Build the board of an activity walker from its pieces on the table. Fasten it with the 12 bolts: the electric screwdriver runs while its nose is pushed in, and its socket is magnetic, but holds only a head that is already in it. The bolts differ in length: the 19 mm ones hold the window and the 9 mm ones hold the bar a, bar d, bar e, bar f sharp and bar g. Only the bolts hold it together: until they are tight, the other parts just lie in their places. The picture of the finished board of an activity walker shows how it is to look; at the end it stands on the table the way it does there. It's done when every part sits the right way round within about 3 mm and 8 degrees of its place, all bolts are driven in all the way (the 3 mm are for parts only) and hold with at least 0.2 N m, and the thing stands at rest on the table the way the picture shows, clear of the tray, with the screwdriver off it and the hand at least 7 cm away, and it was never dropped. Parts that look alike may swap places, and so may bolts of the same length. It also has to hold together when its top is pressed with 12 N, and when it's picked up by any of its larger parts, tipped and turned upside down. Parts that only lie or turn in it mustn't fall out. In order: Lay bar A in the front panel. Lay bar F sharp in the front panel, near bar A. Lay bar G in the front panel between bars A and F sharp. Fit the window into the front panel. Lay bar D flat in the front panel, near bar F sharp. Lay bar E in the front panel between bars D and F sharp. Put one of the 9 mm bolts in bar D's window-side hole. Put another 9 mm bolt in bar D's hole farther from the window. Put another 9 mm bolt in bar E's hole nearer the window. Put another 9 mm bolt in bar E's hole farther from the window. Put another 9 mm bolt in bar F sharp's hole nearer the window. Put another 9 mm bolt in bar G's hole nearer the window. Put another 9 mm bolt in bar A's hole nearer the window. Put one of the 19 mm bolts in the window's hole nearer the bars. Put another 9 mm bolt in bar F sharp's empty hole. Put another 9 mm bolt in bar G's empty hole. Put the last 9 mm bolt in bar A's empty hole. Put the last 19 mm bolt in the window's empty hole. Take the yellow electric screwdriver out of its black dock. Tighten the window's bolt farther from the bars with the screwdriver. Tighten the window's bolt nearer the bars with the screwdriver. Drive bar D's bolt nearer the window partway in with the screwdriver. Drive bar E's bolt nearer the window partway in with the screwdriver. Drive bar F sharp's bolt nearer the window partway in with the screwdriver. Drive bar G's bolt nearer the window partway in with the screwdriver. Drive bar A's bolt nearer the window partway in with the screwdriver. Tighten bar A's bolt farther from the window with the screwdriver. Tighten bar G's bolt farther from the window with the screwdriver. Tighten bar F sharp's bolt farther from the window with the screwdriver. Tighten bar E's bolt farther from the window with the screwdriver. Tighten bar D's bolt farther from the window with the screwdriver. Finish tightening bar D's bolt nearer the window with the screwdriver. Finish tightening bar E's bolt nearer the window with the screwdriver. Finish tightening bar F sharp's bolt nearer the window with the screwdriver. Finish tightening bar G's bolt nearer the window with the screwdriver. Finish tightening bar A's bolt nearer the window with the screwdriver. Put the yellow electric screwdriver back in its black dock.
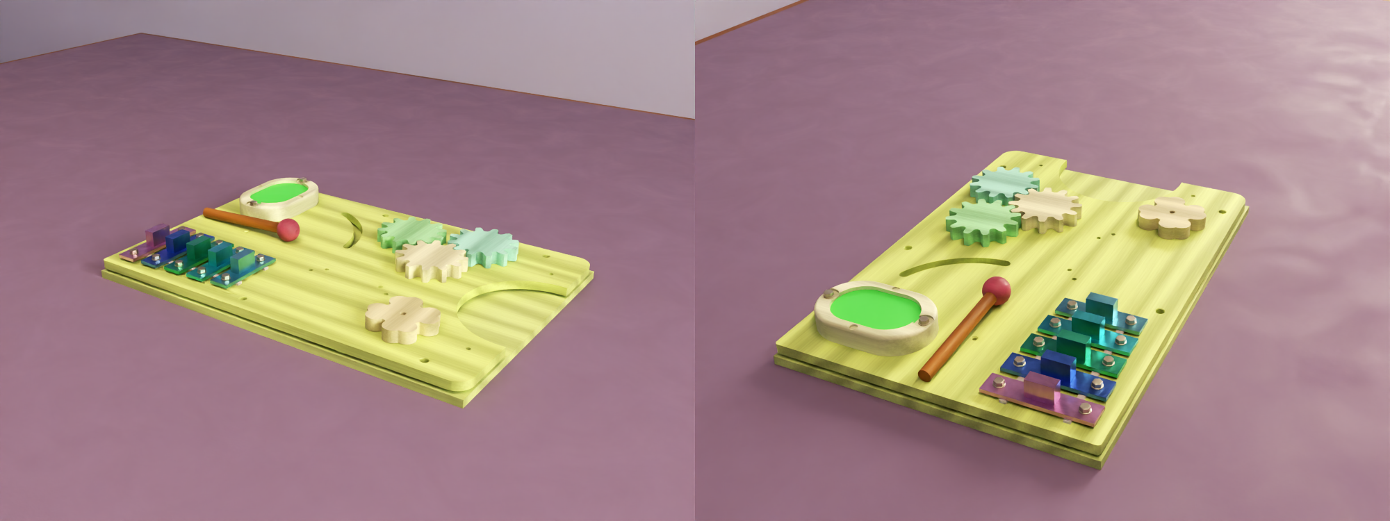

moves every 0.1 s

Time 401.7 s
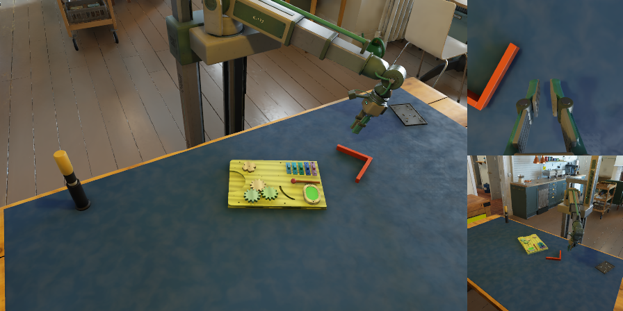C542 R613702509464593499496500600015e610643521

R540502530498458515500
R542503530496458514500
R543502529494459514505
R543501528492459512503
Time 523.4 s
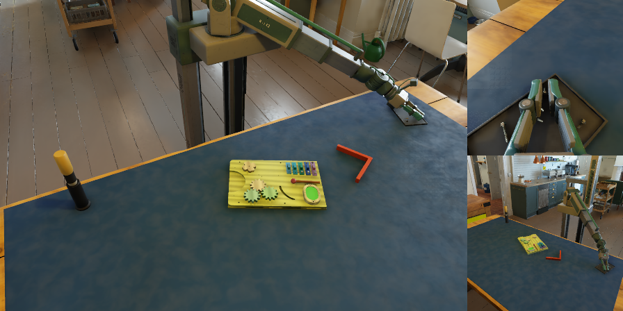C542 R688712542576546453448498414009e623675573

R500502500500500500503
R500502500500500500495
hold
hold
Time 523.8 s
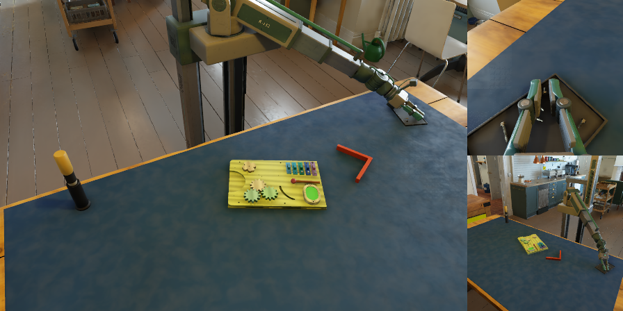C542 R688712542576546453448498414011e623676573

hold
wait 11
R500500500
R500497500
R500493499501500502500
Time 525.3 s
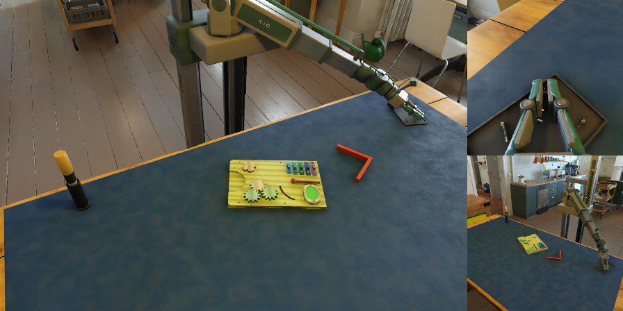C542 R688712542576546453448498414007e623676573

R499485499502500504500
R498478498504500506500
R499472499506501510500
R499471500508501513500
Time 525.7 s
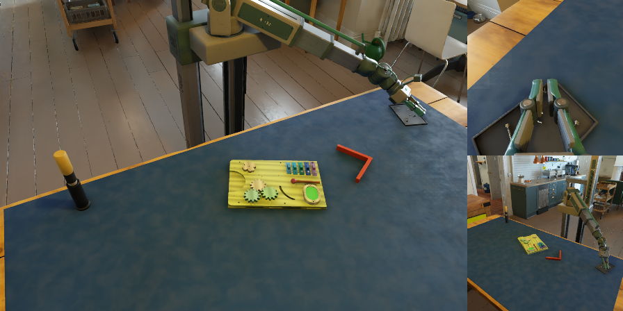C542 R687706542572552455448498415007e624667572

R500472502510500514500
R500475502510499513500
R500481502508499511500
R499487501505499508500
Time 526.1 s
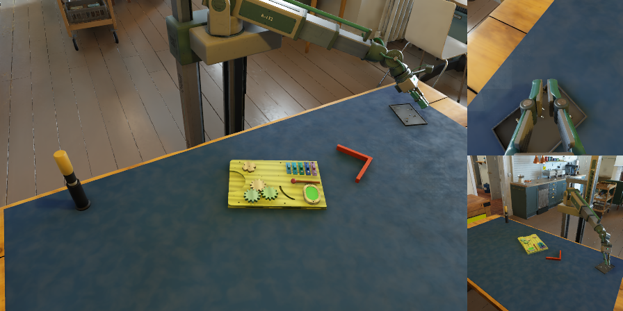C542 R687697542563567461448500414007e628652569

R499494501503500505500
hold
hold
hold
hold
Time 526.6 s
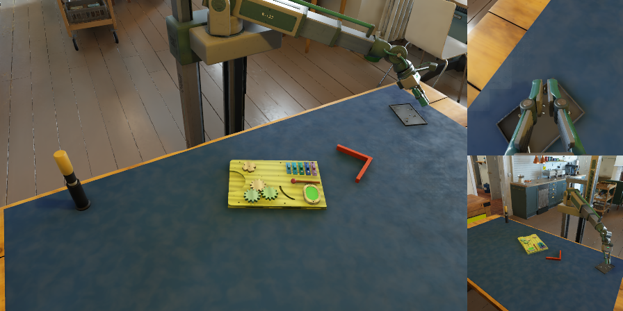C542 R687695543560571463448500414007e629649569

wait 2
B500498500
B500488500
B500473500
B499457499
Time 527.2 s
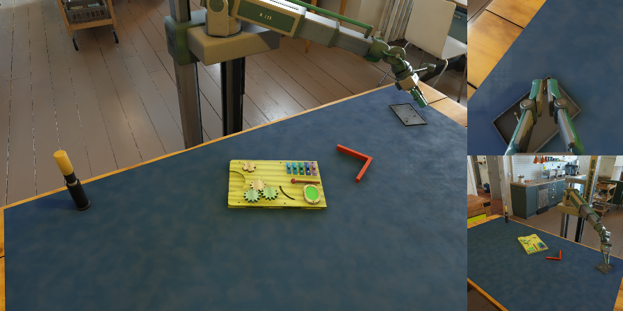C542 R684696541560571463448499414007e625649567

B499447499
B500444499
B500449499
B499460499
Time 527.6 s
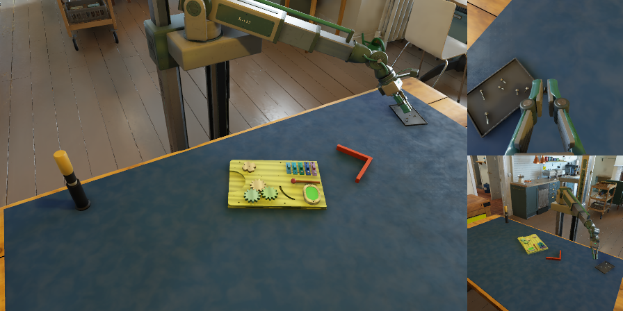C542 R663695530560571463448500415007e605649557

B500476500
hold
hold
hold
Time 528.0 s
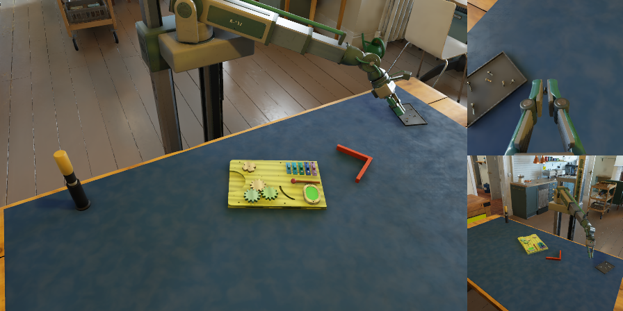C542 R658696527560571463448500415007e600649554

hold
hold
hold
hold
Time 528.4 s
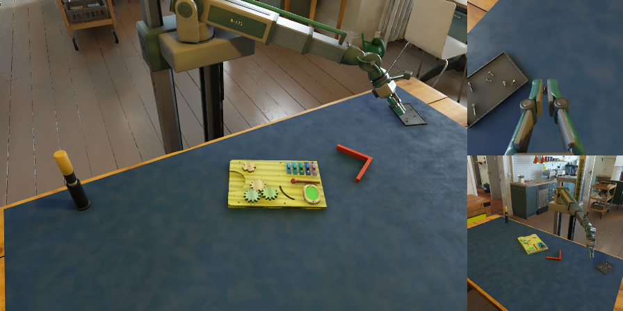C542 R658696528560571463448500415007e600649554

hold
hold
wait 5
R499500500
R495500497501501501500
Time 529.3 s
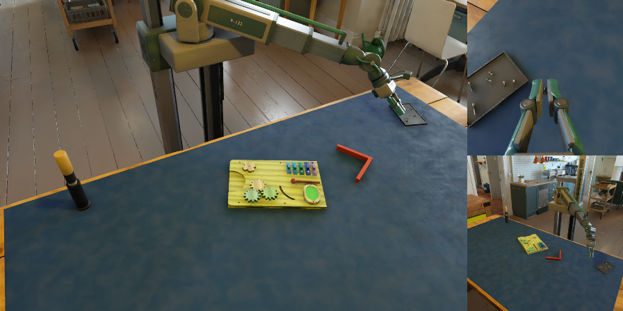C542 R658695528560571463448500415007e600649554

R489500493501503502500
R480501486503505504500
R471502481504508506500
R460502474506511509500
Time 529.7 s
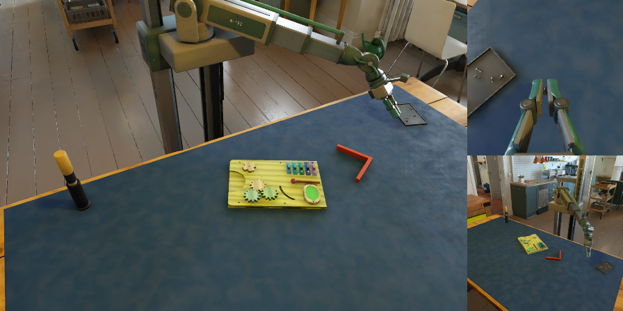C542 R650696523554575462443500418007e597647551

R452502468508514511500
R446501464509515512500
R445500463510516511500
R444501462511516511500
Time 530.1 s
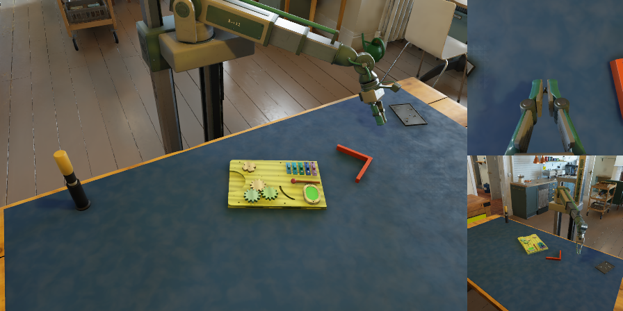C542 R632696511537585463429500429007e590643542

R443503462511516511500
R442503462512516511500
R442502462512516510500
R443500463512516509500
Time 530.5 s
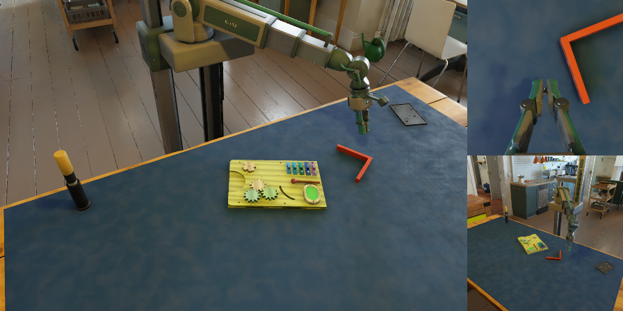C542 R613697498520593470417500444007e581639528

R444500464512516508500
R445500464513516508500
R444502463514516507500
R443503463514516507500
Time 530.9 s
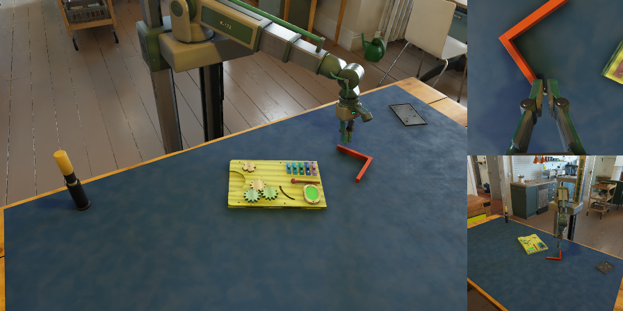C542 R594697486508598483408501461007e570637512

R442503463514516506500
R443502464514516506500
R444501463515516505500
R445501463515516504500
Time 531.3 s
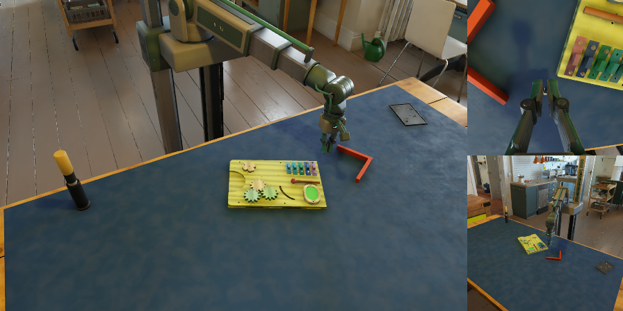C542 R574698474500600499402500479007e558636494

R446500463515516503500
R448501465514515502500
R451503467513514502500
R458508473511511501500
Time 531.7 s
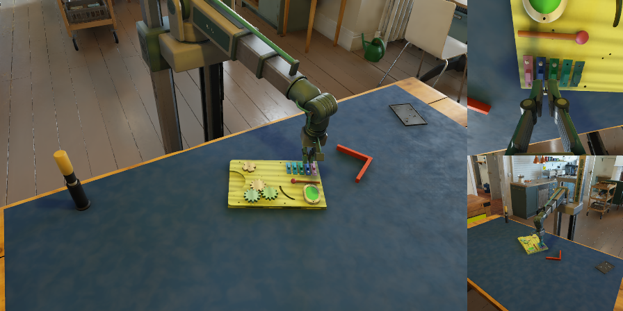C542 R556698462500599516400500496007e544637475

R466511479509509501500
R478514487
R488514493503503501500
R496511497
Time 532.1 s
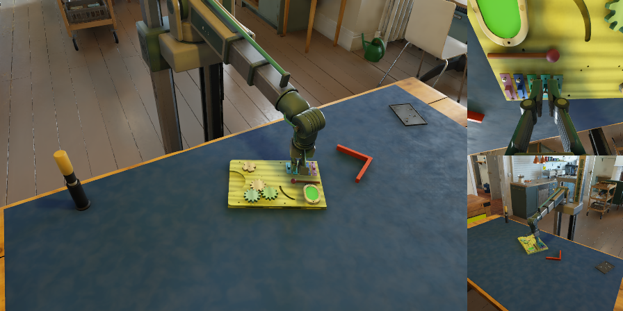C542 R549703458501597523400500503007e536642466

R499508499
hold
hold
hold
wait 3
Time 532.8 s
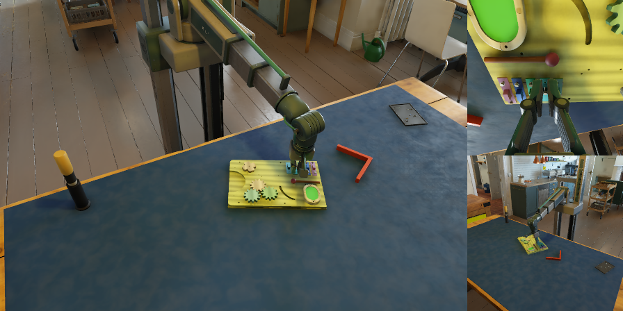C542 R549704458500597523400500503007e536644465

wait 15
R500501501
R500503501
R500505501
R500506501
R500505501
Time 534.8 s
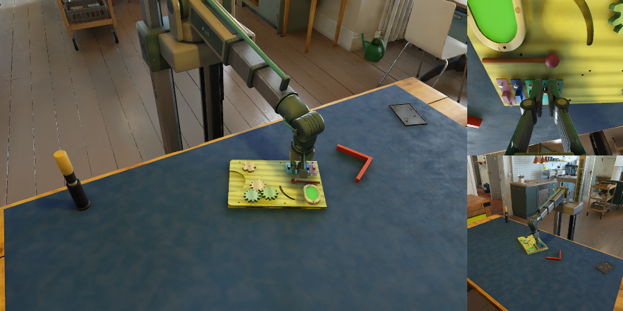C542 R549706458500597523400500503007e536645466

hold
R500501500
hold
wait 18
R500500500499500499500
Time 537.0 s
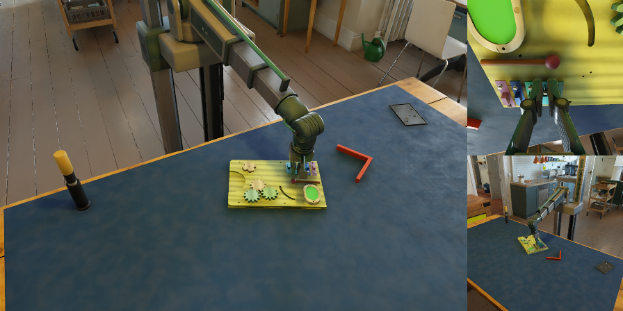C542 R549707458500597523400500503007e536645466

hold
R500501500
R500502500
R500503500
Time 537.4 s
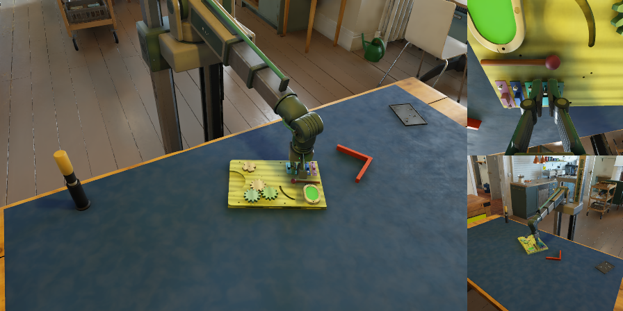C542 R549707458501598522400500503007e535645466

R500503500
R500503500
R500503500
hold
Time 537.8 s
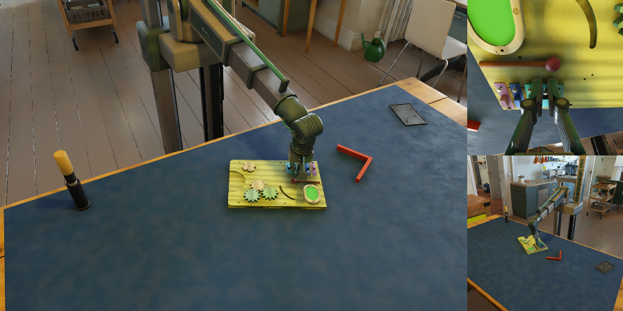C542 R549708458501598522400500503007e535646466

hold
hold
hold
hold
hold
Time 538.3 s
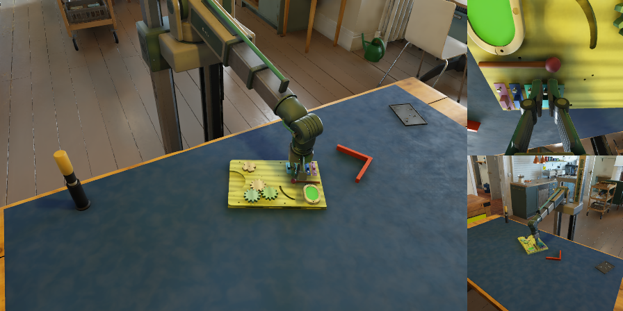C542 R549708458501598522400500503007e535647466

hold
hold
hold
hold
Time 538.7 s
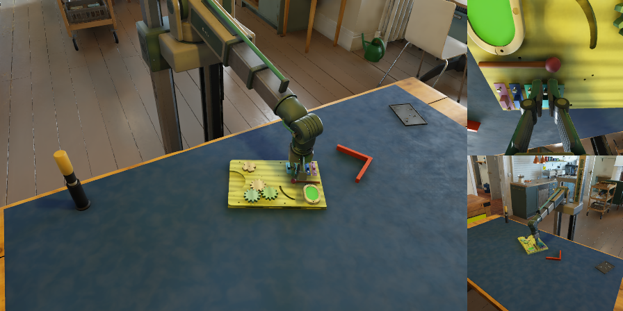C542 R549708458501598522400500503007e535647466

hold
R501500500500500501500
R501501500
R501502500500500501506
hold
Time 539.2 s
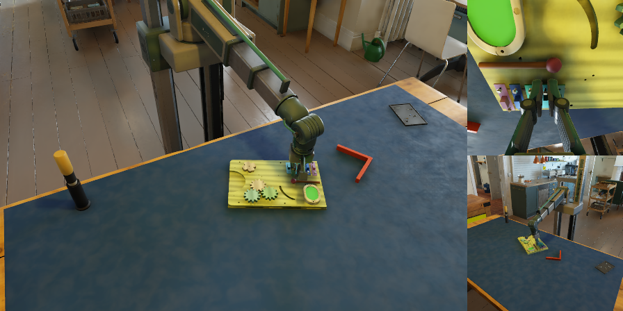C542 R549708458500598522400499503010e536647466

hold
R500500500500500500495
hold
hold
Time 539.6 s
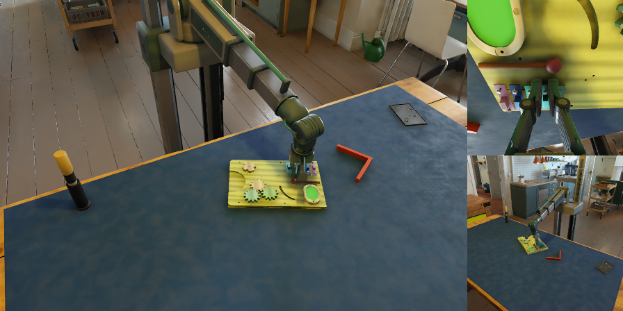C542 R549709458500598522400499503008e536647466

hold
hold
hold
hold
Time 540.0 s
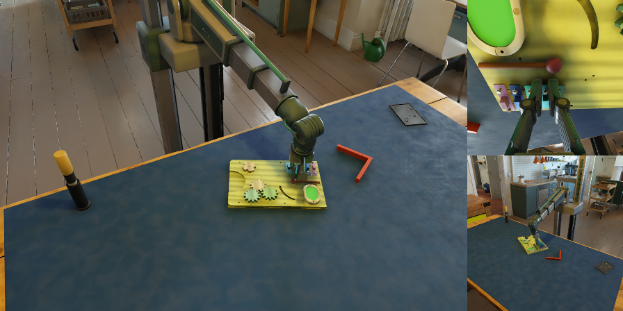C542 R549709458500598522400499503008e536647466

hold
hold
hold
hold
